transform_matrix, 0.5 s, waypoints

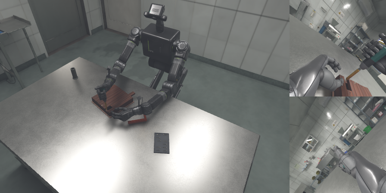R 763 40 228, 48 88 1, 88 -48 2, 0, tips 66 95 79, 22 46 73, 5 45 73, -11 44 73, -29 45 73. L 728 58 74, 9 -97 -21, -100 -9 0, 26, tips 15 -26 124, 23 -67 125, 6 -67 125, -10 -40 65, -22 -39 59. Base. Camera 1378 736 1059, -61 -40 -68, -56 83 1
right matrix: -0.024 0.875 0.483 0.763 0.006 -0.483 0.875 0.040 1.000 0.024 0.007 0.228; gripper: 0.000; thumb: 0.066 0.095 0.079; index: 0.022 0.046 0.073; middle: 0.005 0.045 0.073; ring: -0.011 0.044 0.073; little: -0.029 0.045 0.073
left matrix: 0.016 -0.996 0.087 0.728 -0.213 -0.088 -0.973 0.058 0.977 -0.003 -0.213 0.074; gripper: 0.026; thumb: 0.015 -0.026 0.124; index: 0.023 -0.067 0.125; middle: 0.006 -0.067 0.125; ring: -0.010 -0.040 0.065; little: -0.022 -0.039 0.059
base: 0.000 0.000 0.000

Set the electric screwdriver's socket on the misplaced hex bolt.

right matrix: -0.017 0.761 0.648 0.773 0.002 -0.648 0.761 0.033 1.000 0.015 0.009 0.226; thumb: 0.065 0.096 0.080; index: 0.022 0.047 0.071; middle: 0.005 0.045 0.069; ring: -0.011 0.044 0.070; little: -0.029 0.046 0.073
left matrix: 0.016 -0.996 0.087 0.728 -0.212 -0.089 -0.973 0.059 0.977 -0.002 -0.213 0.073; ring: -0.010 -0.040 0.066; little: -0.021 -0.039 0.059
